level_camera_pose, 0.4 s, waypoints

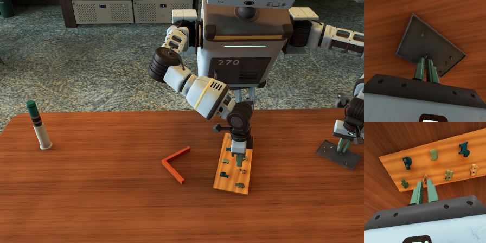R 208 834 804, 10 99 -3, 24 0 97, 12. L 638 870 909, 4 100 8, -93 0 38, 8. Base. Camera 893, 0 63 78, 100 0 0
R552708451510599497524500597012 L659718477504600508407500538008 B500500500

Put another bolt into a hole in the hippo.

R552709451 L660719477503600508408500540009
